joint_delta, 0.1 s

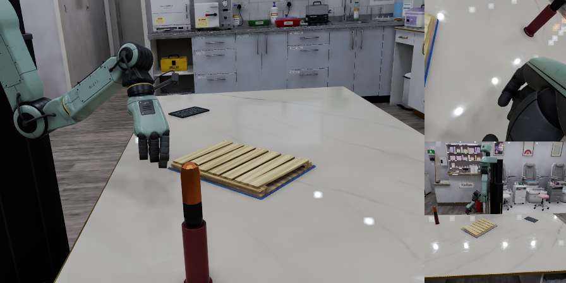R joints -46 9 115 -25 -107 48, 450 289 72, -15 3 -99, 96 -23 -16, 30, tips 22 23 129, 22 90 131, 8 52 90, -13 49 80. Torso joints 603. Base. Camera 1366 -94 445, -82 48 -32, 52 85 -5

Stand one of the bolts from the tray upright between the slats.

R488494508501502495496t500504500i501496500m500500499r500500500 B500500500
